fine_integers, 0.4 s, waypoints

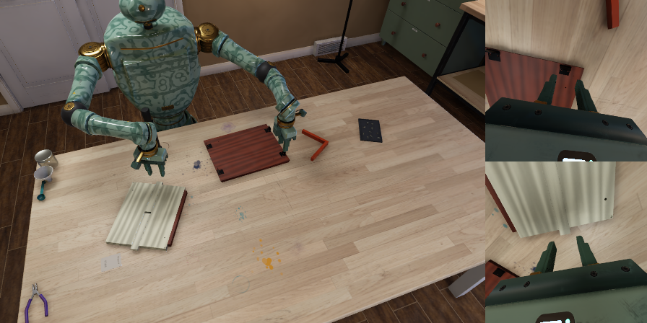R 589 -114 74, 0 0 -100, -43 -90 0, 40. L 615 410 73, -2 1 -100, 100 2 -2, 36. Base. Camera 1465 -44 1030, -64 21 -74, 32 95 -1
58904,-11357,7389,30592,-6984,-12,3993,61508,40986,7338,-21877,-22283,51,3642,0,0,0

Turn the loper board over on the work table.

59102,-11299,2004,30560,-7110,-22,3993,61509,40981,7337,-21876,-22283,48,3642,2,18,1
